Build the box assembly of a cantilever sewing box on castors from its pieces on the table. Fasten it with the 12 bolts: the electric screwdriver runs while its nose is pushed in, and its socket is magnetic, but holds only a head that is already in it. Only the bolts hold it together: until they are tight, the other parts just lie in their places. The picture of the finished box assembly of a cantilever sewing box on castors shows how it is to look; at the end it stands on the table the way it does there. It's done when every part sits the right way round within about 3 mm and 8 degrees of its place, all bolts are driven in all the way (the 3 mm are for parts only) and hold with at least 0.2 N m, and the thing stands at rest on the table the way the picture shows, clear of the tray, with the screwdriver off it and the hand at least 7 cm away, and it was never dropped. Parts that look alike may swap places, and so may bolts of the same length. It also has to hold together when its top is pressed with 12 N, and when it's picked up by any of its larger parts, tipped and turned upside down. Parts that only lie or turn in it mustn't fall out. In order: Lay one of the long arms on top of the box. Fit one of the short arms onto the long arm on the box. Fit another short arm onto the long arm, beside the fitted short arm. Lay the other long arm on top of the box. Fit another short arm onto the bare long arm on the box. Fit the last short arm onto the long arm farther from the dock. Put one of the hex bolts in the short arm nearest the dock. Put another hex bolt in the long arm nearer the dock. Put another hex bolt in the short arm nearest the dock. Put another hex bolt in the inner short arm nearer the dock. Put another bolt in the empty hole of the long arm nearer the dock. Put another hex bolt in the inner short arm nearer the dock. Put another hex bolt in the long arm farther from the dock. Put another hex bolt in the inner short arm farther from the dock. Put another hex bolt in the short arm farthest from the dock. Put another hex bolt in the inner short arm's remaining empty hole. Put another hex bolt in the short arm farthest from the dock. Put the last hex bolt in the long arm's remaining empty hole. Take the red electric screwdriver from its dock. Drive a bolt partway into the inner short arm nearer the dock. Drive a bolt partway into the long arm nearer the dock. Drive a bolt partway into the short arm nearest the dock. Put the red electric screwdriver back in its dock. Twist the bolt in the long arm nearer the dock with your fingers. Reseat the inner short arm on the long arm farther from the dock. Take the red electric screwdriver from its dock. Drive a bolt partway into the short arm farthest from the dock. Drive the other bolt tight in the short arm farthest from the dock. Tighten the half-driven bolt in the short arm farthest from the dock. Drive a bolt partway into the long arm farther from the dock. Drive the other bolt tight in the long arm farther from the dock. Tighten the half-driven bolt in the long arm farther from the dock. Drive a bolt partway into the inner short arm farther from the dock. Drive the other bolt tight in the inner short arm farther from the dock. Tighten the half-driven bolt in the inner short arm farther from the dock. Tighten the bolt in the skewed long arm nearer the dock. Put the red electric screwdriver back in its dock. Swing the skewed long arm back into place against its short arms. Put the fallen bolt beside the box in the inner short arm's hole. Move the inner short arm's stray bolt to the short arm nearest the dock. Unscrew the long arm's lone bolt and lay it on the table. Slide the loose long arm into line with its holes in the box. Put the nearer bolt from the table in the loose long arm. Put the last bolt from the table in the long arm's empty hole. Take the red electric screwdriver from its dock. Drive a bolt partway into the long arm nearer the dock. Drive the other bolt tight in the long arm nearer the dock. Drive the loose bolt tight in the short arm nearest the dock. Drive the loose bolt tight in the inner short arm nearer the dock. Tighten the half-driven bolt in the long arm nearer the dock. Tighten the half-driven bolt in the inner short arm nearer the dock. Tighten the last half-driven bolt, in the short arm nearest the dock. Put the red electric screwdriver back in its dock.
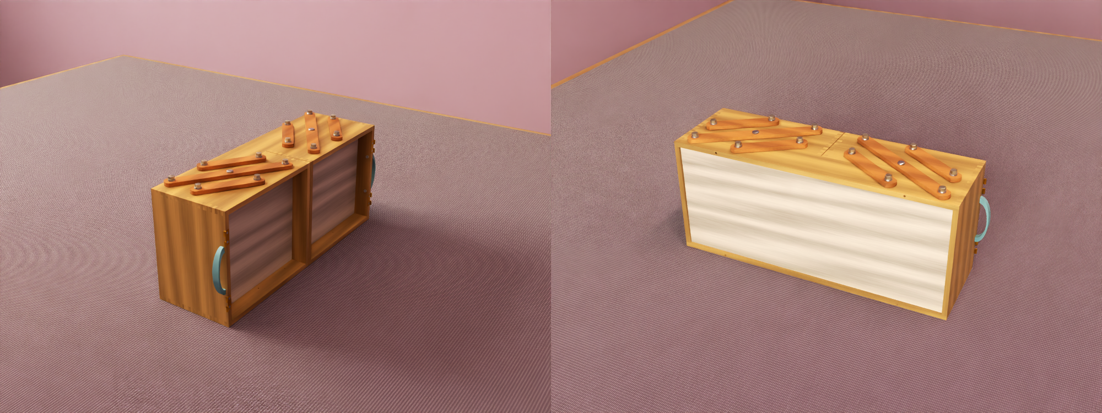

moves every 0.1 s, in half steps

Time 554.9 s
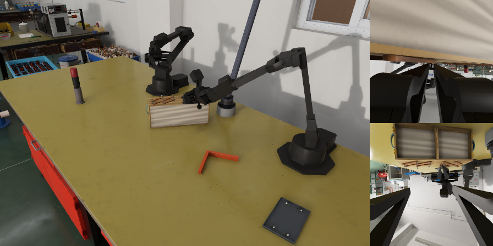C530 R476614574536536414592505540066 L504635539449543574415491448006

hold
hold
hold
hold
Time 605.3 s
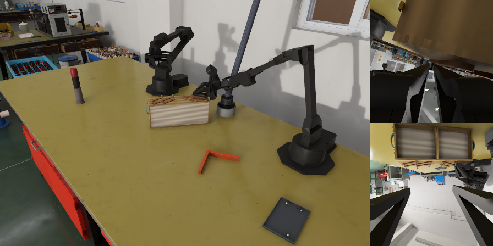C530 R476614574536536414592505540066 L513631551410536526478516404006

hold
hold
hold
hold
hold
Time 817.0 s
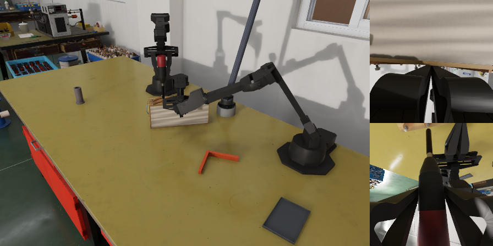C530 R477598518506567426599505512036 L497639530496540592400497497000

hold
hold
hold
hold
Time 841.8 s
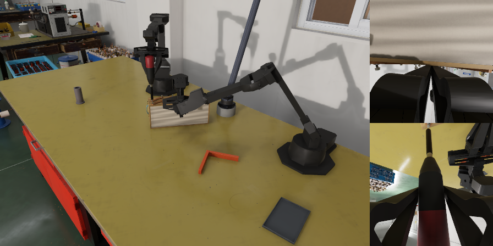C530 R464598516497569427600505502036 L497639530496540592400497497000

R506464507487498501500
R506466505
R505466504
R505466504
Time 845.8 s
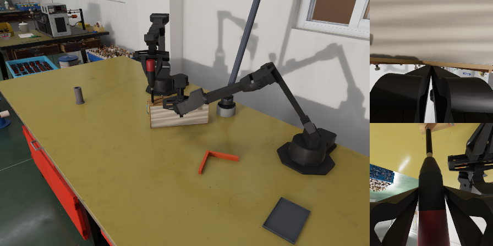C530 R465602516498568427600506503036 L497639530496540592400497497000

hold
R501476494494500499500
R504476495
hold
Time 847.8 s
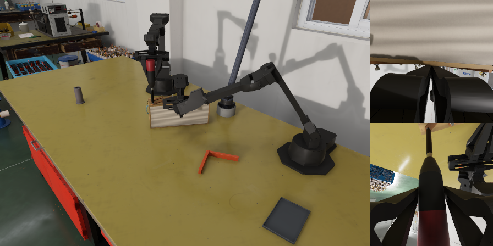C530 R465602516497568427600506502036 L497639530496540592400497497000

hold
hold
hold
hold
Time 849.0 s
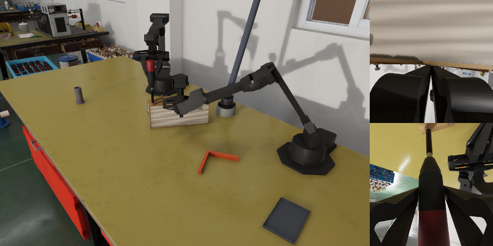C530 R465602516497568427600506502036 L497639530496540592400497497000

hold
hold
hold
hold
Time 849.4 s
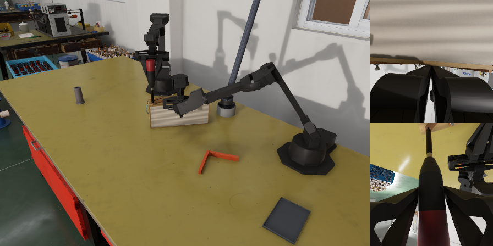C530 R465602516497568427600506502036 L497639530496540592400497497000

hold
hold
hold
hold
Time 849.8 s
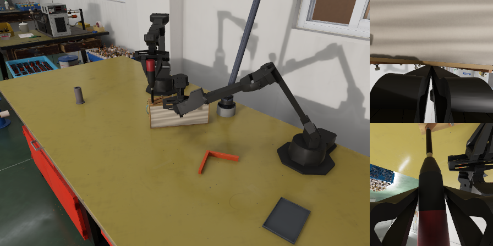C530 R465602516497568427600506502036 L497639530496540592400497497000

hold
hold
hold
hold
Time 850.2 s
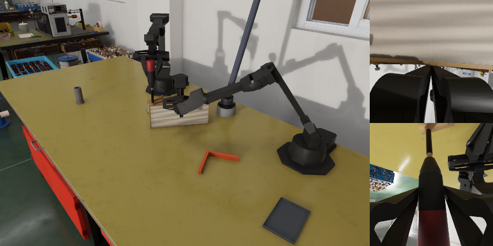C530 R465602516497568427600506502036 L497639530496540592400497497000

R500478496
R494480495494502499500
R493486497496502500500
R491494496498502499500
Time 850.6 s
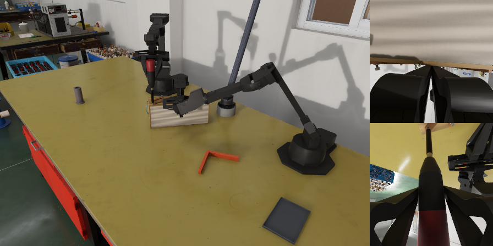C530 R465602516497568427600506502036 L497639530496540592400497497000

R495502498501502498500
R496512498504502500500
R498514499504500500500
hold
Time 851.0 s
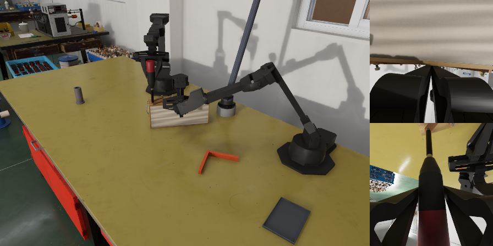C530 R465603516497569428600506502036 L497639530496540592400497497000

R498510499504500500500
R499512502
R499512502
R499512502
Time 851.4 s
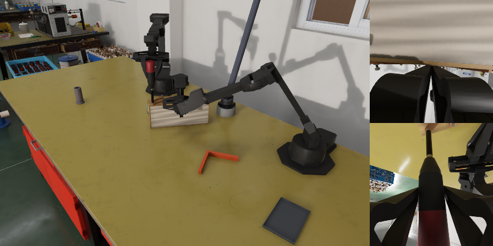C530 R465603516498569428600506502036 L497639530496540592400497497000

hold
R499514502
hold
hold
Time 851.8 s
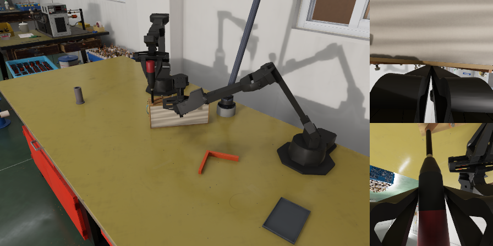C530 R465603516498569428600506502036 L497639530496540592400497497000

hold
R499514502504500500500
hold
hold
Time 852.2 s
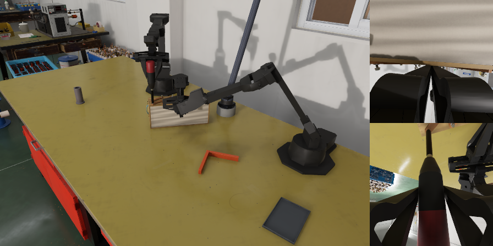C530 R465604516498569428600506502036 L497639530496540592400497497000

hold
hold
R498496504500500500500
R498476504494500499500
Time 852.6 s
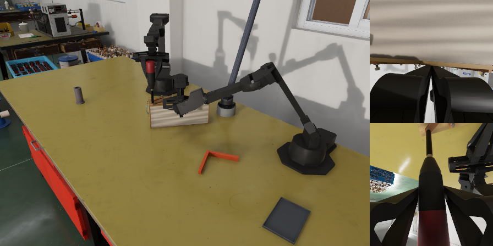C530 R465604516498569428600506502036 L497639530496540592400497497000

R498468504491500500500
R498464504489500500500
hold
hold
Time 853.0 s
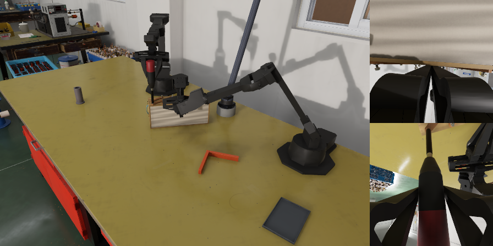C530 R465603516498569427600506502036 L497639530496540592400497497000

hold
hold
hold
hold
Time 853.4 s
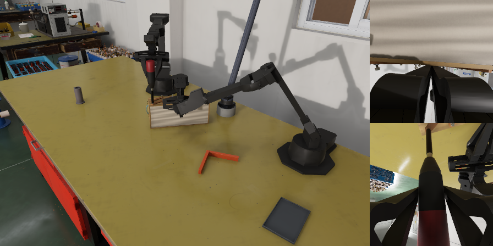C530 R465603516498569427600506502036 L497639530496540592400497497000

hold
hold
hold
R497464501
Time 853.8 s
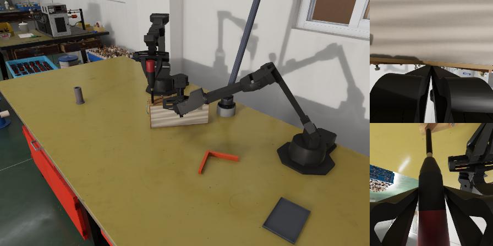C530 R465603516498569427600506502036 L497639530496540592400497497000

R498456499487500501500
R499444497484500502500
R499434497482500501500
R499428497
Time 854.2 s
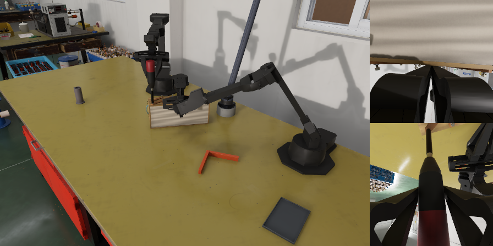C530 R465603516498569427600506502036 L497639530496540592400497497000

R497422497
R497416497
R498416499
R497428501487500501500
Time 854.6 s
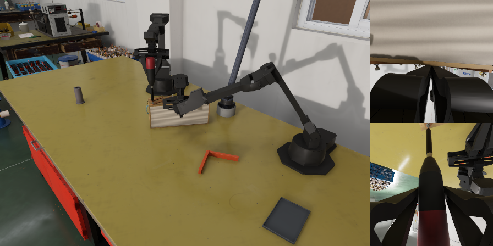C530 R465599516498568426600506502036 L497639530496540592400497497000

hold
R497442501
hold
hold
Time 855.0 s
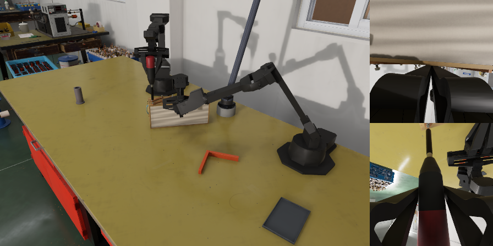C530 R465599516498568427600506502036 L497639530496540592400497497000

hold
hold
hold
hold
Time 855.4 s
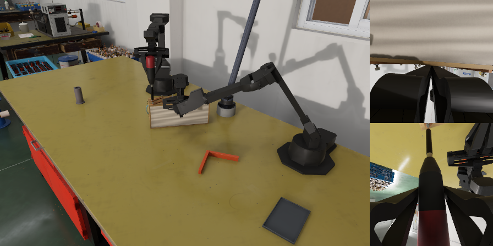C530 R465599516498568427600506502036 L497639530496540592400497497000

hold
hold
hold
hold
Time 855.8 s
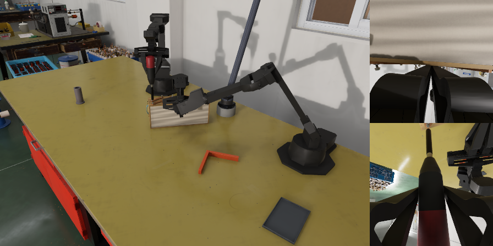C530 R465599516498568427600506502036 L497639530496540592400497497000

hold
hold
hold
hold
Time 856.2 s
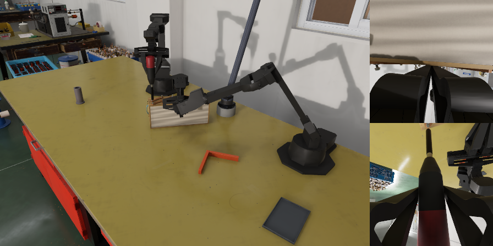C530 R465599516498568427600506502036 L497639530496540592400497497000

hold
hold
hold
hold
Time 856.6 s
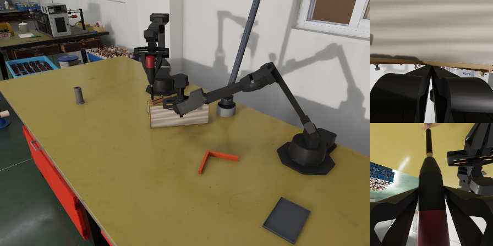C530 R465599516498568427600506502036 L497639530496540592400497497000

hold
hold
hold
hold
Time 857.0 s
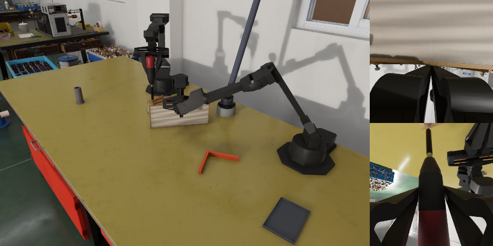C530 R465599516498568427600506502036 L497639530496540592400497497000

hold
hold
hold
hold
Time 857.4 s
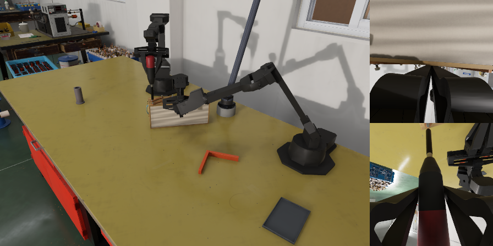C530 R465598516498568427600506502036 L497639530496540592400497497000

hold
hold
hold
hold
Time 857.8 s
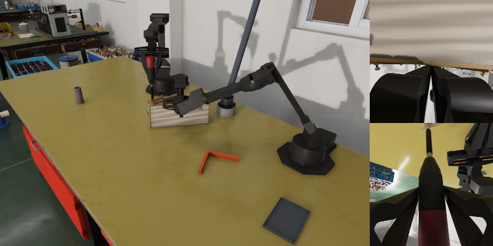C530 R465598516498568427600506502036 L497639530496540592400497497000

hold
R497448501
R495450506487502501500
R492452514489502500500
